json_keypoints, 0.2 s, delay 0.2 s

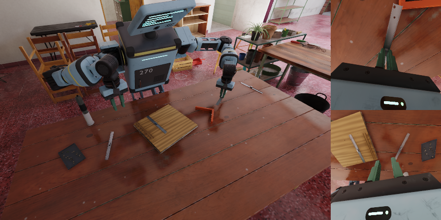R 441 -301 285, 0 0 -100, 26 -97 0, 30. L 384 420 76, 0 0 -100, -85 -53 0, 7. Base. Camera 1071 -325 766, -69 29 -66, 41 91 -3
{"right": {"points": [440.2, -300.9, 405.1, 434.0, -276.5, 285.1, 447.1, -324.9, 285.0]}, "left": {"points": [383.6, 419.8, 196.4, 372.5, 413.0, 76.3, 395.3, 427.2, 76.4]}, "base": [0.0, 0.0, 0.000]}

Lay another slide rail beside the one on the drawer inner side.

{"right": {"points": [440.0, -302.3, 407.2, 434.0, -277.8, 287.2, 447.0, -326.3, 287.2]}, "left": {"points": [387.6, 317.7, 198.8, 378.2, 316.3, 78.7, 397.9, 319.7, 78.8]}, "base": [-0.1, -0.1, 0.000]}
